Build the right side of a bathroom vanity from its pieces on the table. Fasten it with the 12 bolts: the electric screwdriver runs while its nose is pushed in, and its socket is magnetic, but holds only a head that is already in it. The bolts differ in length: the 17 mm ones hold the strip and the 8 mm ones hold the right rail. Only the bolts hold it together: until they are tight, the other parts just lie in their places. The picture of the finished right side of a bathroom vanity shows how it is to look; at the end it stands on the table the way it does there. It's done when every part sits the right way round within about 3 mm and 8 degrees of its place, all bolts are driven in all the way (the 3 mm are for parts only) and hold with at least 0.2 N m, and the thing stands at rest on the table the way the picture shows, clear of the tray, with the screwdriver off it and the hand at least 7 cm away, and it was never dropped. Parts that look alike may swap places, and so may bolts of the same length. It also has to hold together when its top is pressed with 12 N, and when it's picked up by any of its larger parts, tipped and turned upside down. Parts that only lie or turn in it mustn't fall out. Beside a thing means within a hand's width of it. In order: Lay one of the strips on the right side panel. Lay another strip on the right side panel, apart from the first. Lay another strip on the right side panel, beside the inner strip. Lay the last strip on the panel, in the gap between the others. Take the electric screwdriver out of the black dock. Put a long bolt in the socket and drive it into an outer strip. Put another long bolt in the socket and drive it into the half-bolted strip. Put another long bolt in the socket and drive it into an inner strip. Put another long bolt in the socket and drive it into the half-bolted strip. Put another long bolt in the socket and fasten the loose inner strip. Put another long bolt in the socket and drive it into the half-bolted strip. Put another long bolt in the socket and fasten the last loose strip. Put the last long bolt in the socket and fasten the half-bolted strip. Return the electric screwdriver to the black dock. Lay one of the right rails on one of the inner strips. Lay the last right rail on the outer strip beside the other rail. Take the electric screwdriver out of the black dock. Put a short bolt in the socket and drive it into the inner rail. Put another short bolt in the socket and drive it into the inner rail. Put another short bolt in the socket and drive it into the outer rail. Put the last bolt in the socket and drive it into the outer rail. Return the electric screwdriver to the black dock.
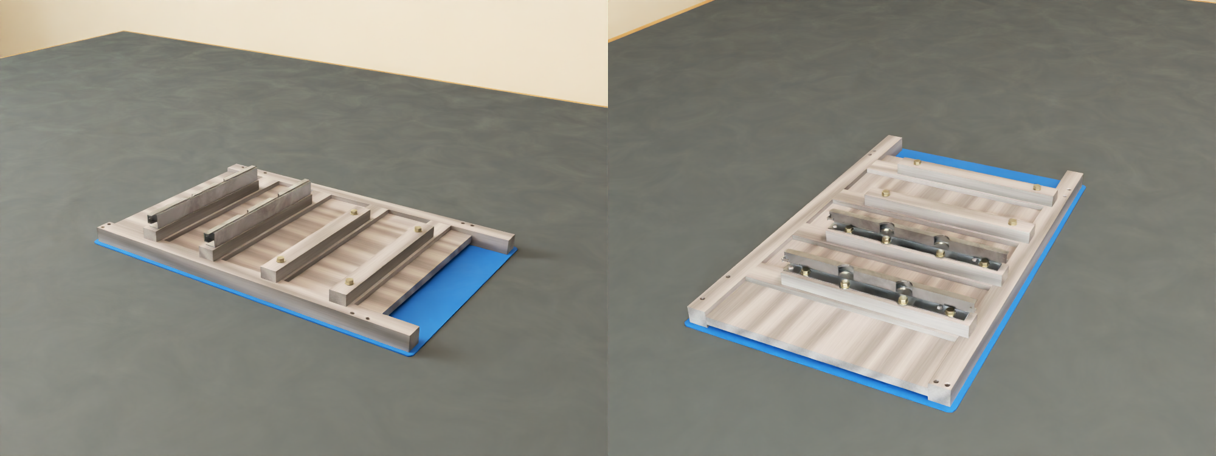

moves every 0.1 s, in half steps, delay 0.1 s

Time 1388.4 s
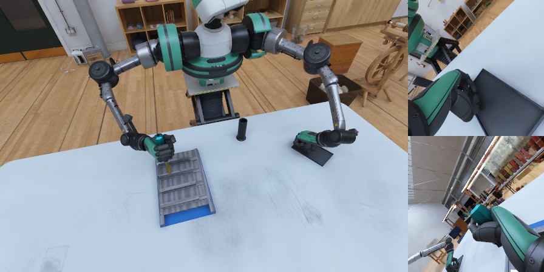C543 R470616371598494516515481403000t536564602i520536571m506535571r491529568l480528567e382592452 L602668403488599503535507407000t517464606i519443608m506456574r490460566l479461560e606583449

L500506500
Lt500496500i500505500
hold
hold
Lt500497500i500503500
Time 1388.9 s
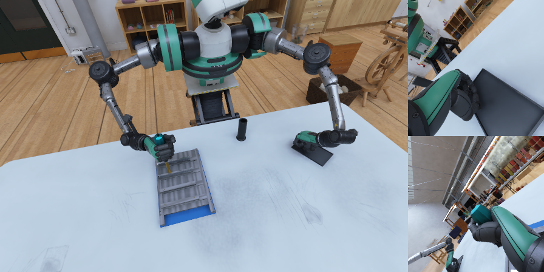C543 R470616371598493516515481403000t536564602i520536571m506535571r491529568l480528567e382592452 L602668403488599502535507407000t517460606i519446607m506456574r490460566l479461560e606583448

Rl499511480 Lt501500500i500501500m500500499r500500499
Li500501499m500500497r500500497l500500498
Lt500500499
Lt500499499i500502499m500500497r500500497l501500497
Rr498512479 Li500502500m500500497r500500497l501499498
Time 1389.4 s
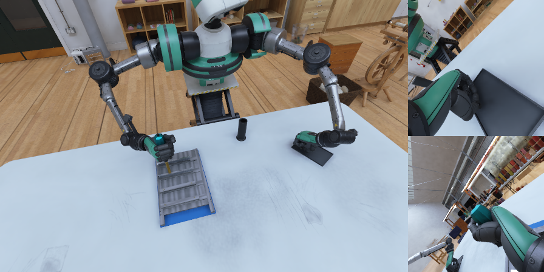C543 R470616371598493516515481403000t536564602i520536571m506535571r491529568l480528567e382592452 L602668403488599502535507407000t518460605i519446607m506456572r490460564l479461558e606583448

Lm500500497r500499498e507524510
Lr500499498l500499499
Rl498511480 Ll500500499
Ll500500499
hold
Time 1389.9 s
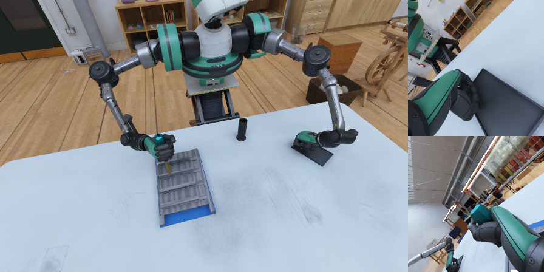C543 R470616371598494516515481403000t536564602i520536571m506535571r491529568l480528567e382592452 L602668403488599503535507407000t518460605i519447607m506456569r490459561l479460556e607586450

hold
hold
Lt500499500
hold
hold
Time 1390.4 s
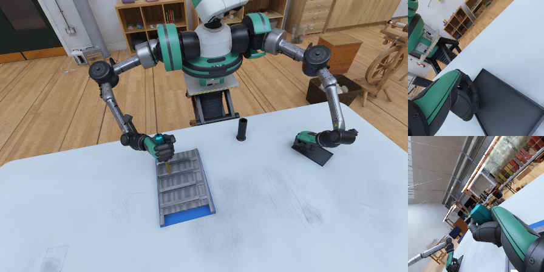C543 R470616371598493516515481403000t536564602i520536571m506535571r491529568l480528567e382592452 L602668403488599503535507407000t518460605i519447607m506456569r490459561l479460555e607586450

hold
Rm499509482
hold
hold
hold
Rl499511480
hold
hold
hold
hold
hold
Rr498512480
Rm500509482
hold
Rl498511480
hold
hold
hold
hold
Ri500507481
hold
hold
hold
Rl499511480
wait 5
Ri501507482
hold
hold
Rl498511480
Rr499513480
hold
hold
hold
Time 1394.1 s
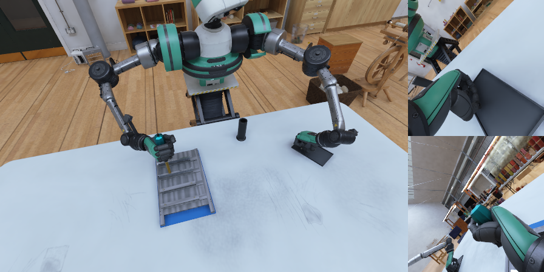C543 R470616371598493516515481403000t536564602i520536571m506535571r491529568l480528567e382592452 L602668403488599503535507407000t518460606i519447607m506456569r490459561l479460555e607586450

hold
R499506499 L501498499
R496502499 L500488500
R496496499 L500474500t499500500r500500501
R493492499 L500460500m500500501l500500501
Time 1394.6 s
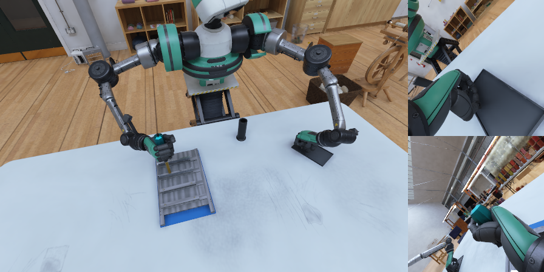C543 R470616371598493516515481403000t536564602i520536571m506535571r491529568l480528567e382591452 L602668403488599503535507407000t518460606i519447608m506456568r490459561l479460555e608585450

R493486499l499511480 L496454502494500503500
R496480499 L487454502489500506500t500499500r500500501
R499470501r498512480 L480464501481500509500m500500501
R500466503 L472478501472502512500
R506468508499498501500 L467490500468504514500
